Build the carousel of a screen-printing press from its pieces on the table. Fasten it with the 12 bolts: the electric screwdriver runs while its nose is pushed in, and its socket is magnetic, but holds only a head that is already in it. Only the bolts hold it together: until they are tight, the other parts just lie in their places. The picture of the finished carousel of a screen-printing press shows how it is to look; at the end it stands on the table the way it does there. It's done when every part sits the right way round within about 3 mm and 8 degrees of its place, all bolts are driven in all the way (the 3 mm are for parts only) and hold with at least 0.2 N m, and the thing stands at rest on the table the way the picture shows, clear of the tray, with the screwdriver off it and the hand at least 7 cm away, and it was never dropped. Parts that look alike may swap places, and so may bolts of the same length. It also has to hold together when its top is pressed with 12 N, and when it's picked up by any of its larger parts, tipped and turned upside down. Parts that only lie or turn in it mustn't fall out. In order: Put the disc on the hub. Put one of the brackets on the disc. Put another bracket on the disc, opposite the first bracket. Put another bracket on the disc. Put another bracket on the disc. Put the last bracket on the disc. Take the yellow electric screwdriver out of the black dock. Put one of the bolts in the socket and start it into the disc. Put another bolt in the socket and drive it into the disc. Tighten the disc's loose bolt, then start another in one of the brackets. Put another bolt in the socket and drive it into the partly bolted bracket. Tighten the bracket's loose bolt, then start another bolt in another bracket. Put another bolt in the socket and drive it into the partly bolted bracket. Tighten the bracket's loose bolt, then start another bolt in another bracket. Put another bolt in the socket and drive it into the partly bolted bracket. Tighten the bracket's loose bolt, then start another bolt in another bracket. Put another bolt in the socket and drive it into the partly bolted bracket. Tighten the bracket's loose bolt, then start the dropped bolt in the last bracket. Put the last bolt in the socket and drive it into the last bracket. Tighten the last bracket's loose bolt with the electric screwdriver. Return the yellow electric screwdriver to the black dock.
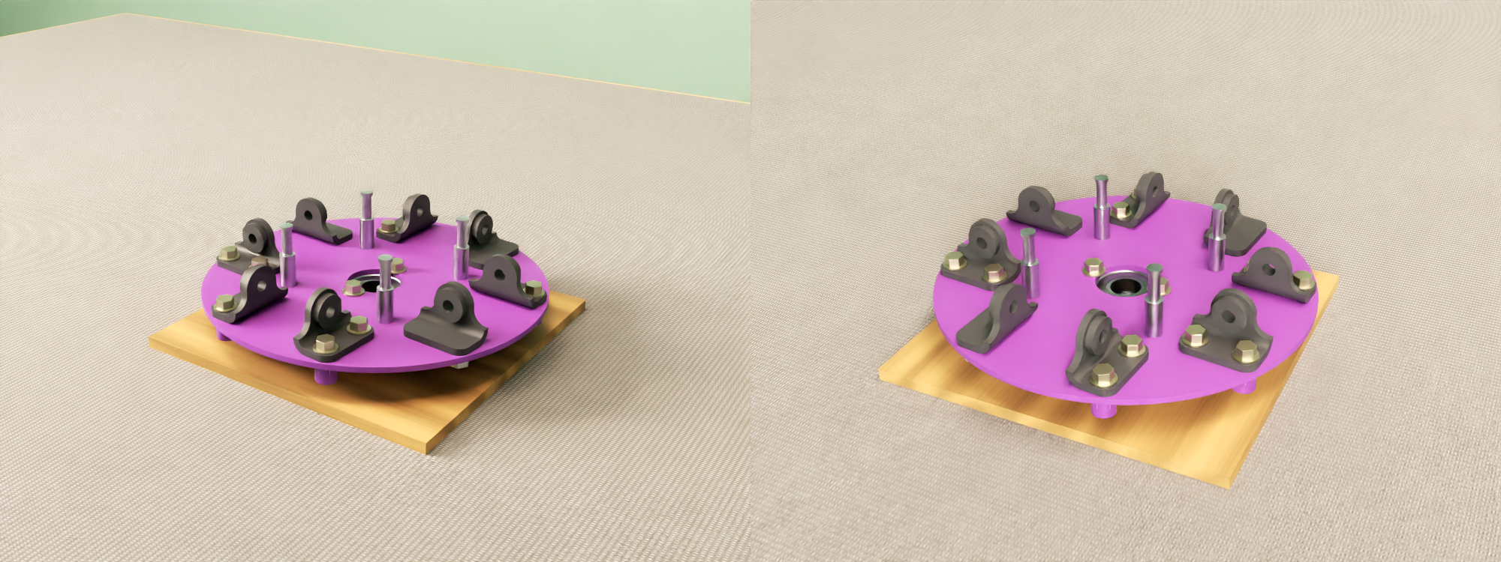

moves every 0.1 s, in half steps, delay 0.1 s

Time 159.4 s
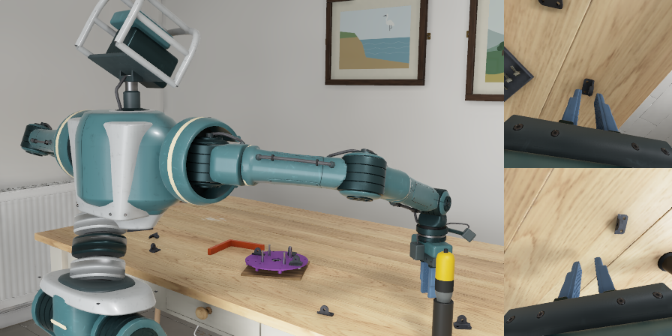C508 R609623582499600501512501401023e555545534 L379624755501600500455500411024e345543692

R560508435499540498500
R548506449499532498500
R532506466499520498500
R518502482500510500500
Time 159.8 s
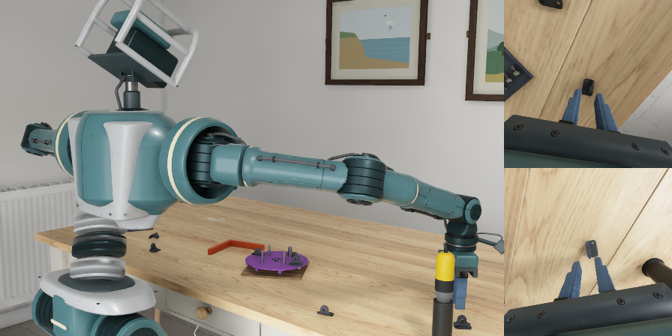C508 R619624570500600501488501401023e555547536 L379624755501600499455500411024e345543692

R507500494500504500500
hold
hold
hold
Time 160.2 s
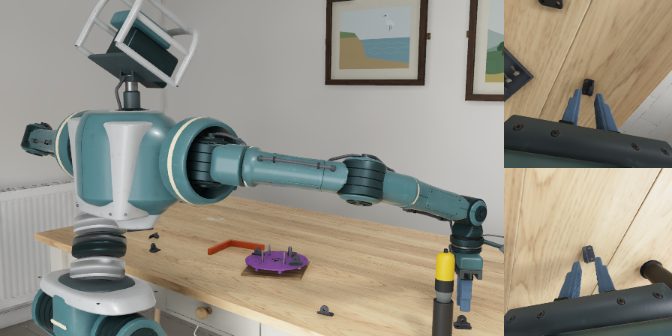C508 R619624570500600501487501401023e555547536 L379624755501600499455500411024e345543692

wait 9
R501508504
R502520508
R500528508
R501530504
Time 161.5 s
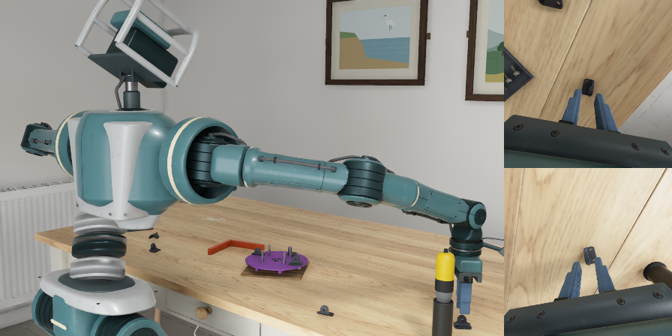C508 R620629571500600501487501401023e556549539 L379624755501600499455500411024e345543692

R502530501
R502526499
R502518499
R500508500
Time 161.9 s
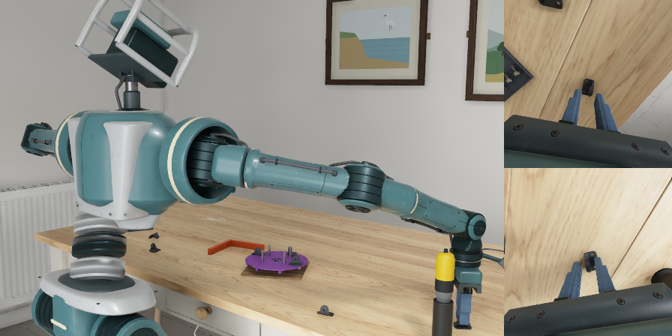C508 R620633571500600501487501401023e556552541 L379624755501600499455500411024e345543692

hold
R499500498500500500476
hold
hold
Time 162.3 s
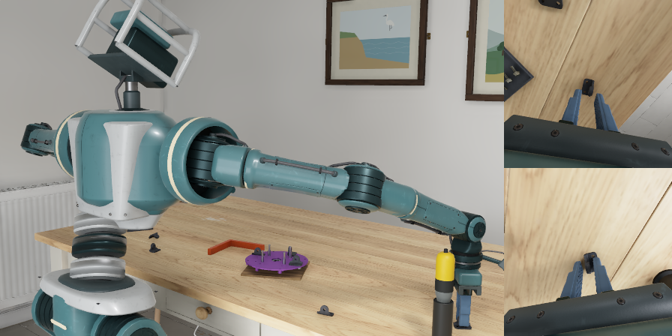C508 R620633571500600501487501401010e556552541 L379624755501600499455500411024e345543692

hold
hold
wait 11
R500488500
R498472499
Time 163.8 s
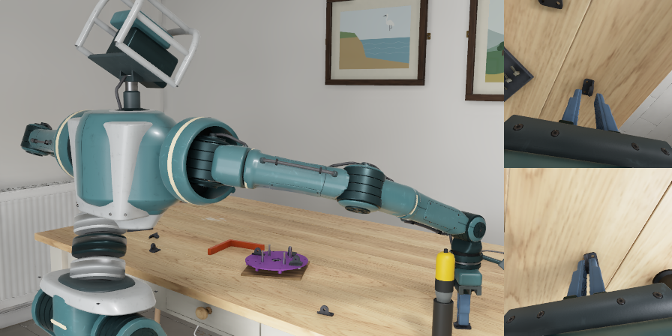C508 R620633571500600501487501401006e556551541 L379624755501600499455500411024e345543692

R496456501500498500500
R493452506500496500500
R484458523500482500500
R468472542500464500500
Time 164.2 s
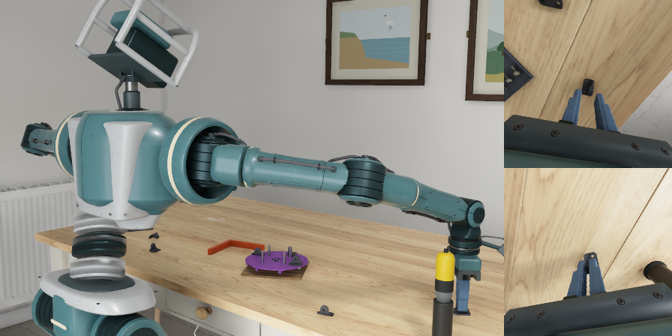C508 R617623574501600501497501400006e555547536 L379624755501600499455500411024e345543692

R451482562500450500500
R442486573500442500500
R437488578500436500500
R435490579501436502500
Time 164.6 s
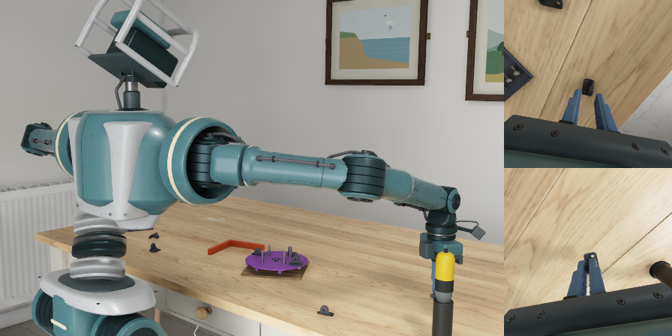C508 R605620590500600501539501408006e555545535 L379624755501600499455500411024e345543692

R435494577501438502500
R435498577500436500500e507492525
R439496576500436500500 Le501500502
R440492575500438500500e506496536
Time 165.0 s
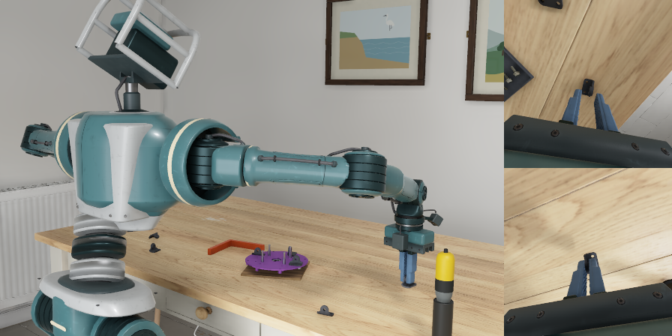C508 R593619604500600501573501432006e557543541 L379624755501600499455500411024e345543692

R439490578502438501500
R435496577501438502500
R437490576500438500500
R437488576502436499500
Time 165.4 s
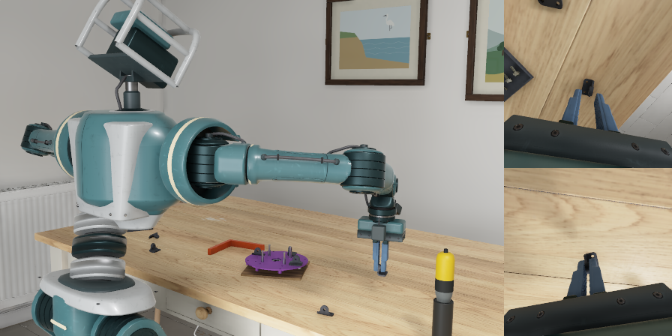C508 R579617621499600501596501472006e558544550 L379624755501600499455500411024e345543692

R440488575502438499500
R442490573502438499500
R439492578500438500500
R438492580500438500500e492494573
